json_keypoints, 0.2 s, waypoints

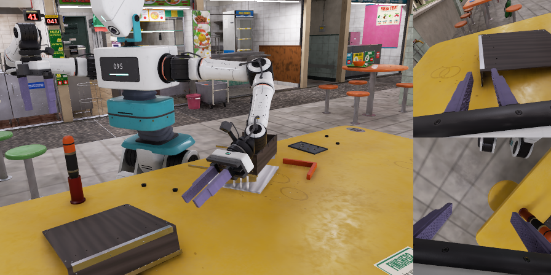R 422 -128 280, 0 0 -100, 0 100 0, 128. L 504 557 117, 86 -30 -42, -39 -91 -15, 40. Base. Camera 1127 972 500, -82 -49 -29, -50 87 -4
{"right": {"points": [421.5, -127.9, 399.9, 421.9, -201.7, 279.8, 422.1, -53.7, 280.0]}, "left": {"points": [400.9, 593.0, 167.3, 492.0, 530.2, 112.1, 515.3, 584.7, 121.1]}, "base": [0.0, 0.0, 0.000]}

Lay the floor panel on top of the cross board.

{"right": {"points": [421.6, -127.9, 399.8, 421.9, -201.9, 279.8, 422.2, -53.9, 279.9]}, "left": {"points": [398.2, 601.8, 135.8, 492.0, 537.2, 87.6, 515.7, 591.1, 98.7]}}
